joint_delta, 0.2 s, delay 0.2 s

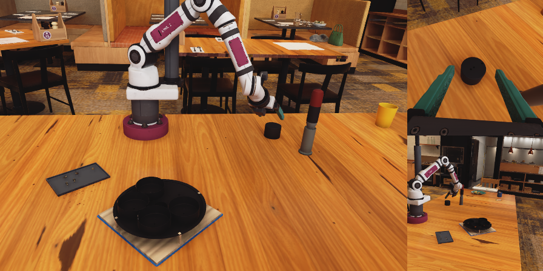R joints -55 45 105 56 63 14, 93 454 100, -57 53 -63, 62 78 10, 72. Camera 1101 59 519, -89 13 -44, 13 99 4

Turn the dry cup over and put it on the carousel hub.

R462551479579502521500
